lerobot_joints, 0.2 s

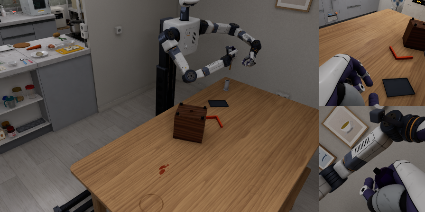R joints 39 -3 -61 88 109 -38 18, 336 290 360, -77 64 4, 64 76 12, 0, tips 35 64 103, 20 37 68, 5 36 68, -9 32 64, -21 30 62. L joints 69 68 -80 93 136 -55 -17, 501 241 272, -41 -58 -71, -82 58 0, 5, tips 18 -33 107, 18 -61 108, 6 -44 74, -10 -41 66, -22 -39 59. Torso joints 761. Base. Camera 1317 -1634 1065, -58 62 -53, 72 69 2
{"right_j1.pos": 38.5, "right_j2.pos": -2.6, "right_j3.pos": -61.0, "right_j4.pos": 88.5, "right_j5.pos": 109.1, "right_j6.pos": -37.6, "right_j7.pos": 18.3, "right_grip.pos": 0, "right_thumb_x.pos": 35.2, "right_thumb_y.pos": 63.6, "right_thumb_z.pos": 102.5, "right_index_x.pos": 19.7, "right_index_y.pos": 37.5, "right_index_z.pos": 68.2, "right_middle_x.pos": 5.5, "right_middle_y.pos": 36.1, "right_middle_z.pos": 68.2, "right_ring_x.pos": -9.1, "right_ring_y.pos": 31.9, "right_ring_z.pos": 64.4, "right_little_x.pos": -21.5, "right_little_y.pos": 30.1, "right_little_z.pos": 62.3, "left_j1.pos": 68.8, "left_j2.pos": 68.4, "left_j3.pos": -79.5, "left_j4.pos": 92.7, "left_j5.pos": 136.1, "left_j6.pos": -55.4, "left_j7.pos": -17.1, "left_grip.pos": 5, "left_thumb_x.pos": 17.8, "left_thumb_y.pos": -32.8, "left_thumb_z.pos": 106.5, "left_index_x.pos": 17.9, "left_index_y.pos": -61.2, "left_index_z.pos": 108.0, "left_middle_x.pos": 6.3, "left_middle_y.pos": -43.8, "left_middle_z.pos": 74.3, "left_ring_x.pos": -9.6, "left_ring_y.pos": -40.7, "left_ring_z.pos": 65.6, "left_little_x.pos": -21.6, "left_little_y.pos": -39.5, "left_little_z.pos": 59.0, "t1.pos": 760.5, "forward.pos": 0.0, "left.pos": 0.0, "turn_left.pos": 0.0}

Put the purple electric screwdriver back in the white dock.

{"right_j1.pos": 39.2, "right_j2.pos": -1.8, "right_j3.pos": -63.2, "right_j4.pos": 87.2, "right_j5.pos": 112.9, "right_j6.pos": -36.2, "right_j7.pos": 14.5, "right_grip.pos": 0, "right_thumb_x.pos": 34.7, "right_thumb_y.pos": 65.0, "right_thumb_z.pos": 101.7, "right_index_x.pos": 20.7, "right_index_y.pos": 46.5, "right_index_z.pos": 57.2, "right_middle_x.pos": 4.6, "right_middle_y.pos": 46.0, "right_middle_z.pos": 58.1, "right_ring_x.pos": -10.1, "right_ring_y.pos": 43.7, "right_ring_z.pos": 53.2, "right_little_x.pos": -21.9, "right_little_y.pos": 39.1, "right_little_z.pos": 47.3, "left_j1.pos": 68.9, "left_j2.pos": 68.5, "left_j3.pos": -79.5, "left_j4.pos": 92.8, "left_j5.pos": 136.1, "left_j6.pos": -55.4, "left_j7.pos": -17.0, "left_grip.pos": 5, "left_thumb_x.pos": 17.9, "left_thumb_y.pos": -32.9, "left_thumb_z.pos": 106.5, "left_index_x.pos": 18.2, "left_index_y.pos": -61.0, "left_index_z.pos": 107.7, "left_middle_x.pos": 6.1, "left_middle_y.pos": -43.2, "left_middle_z.pos": 73.8, "left_ring_x.pos": -9.6, "left_ring_y.pos": -40.7, "left_ring_z.pos": 65.7, "left_little_x.pos": -21.5, "left_little_y.pos": -39.6, "left_little_z.pos": 58.7, "t1.pos": 759.8, "forward.pos": 0.0, "left.pos": -0.2, "turn_left.pos": 0.0}
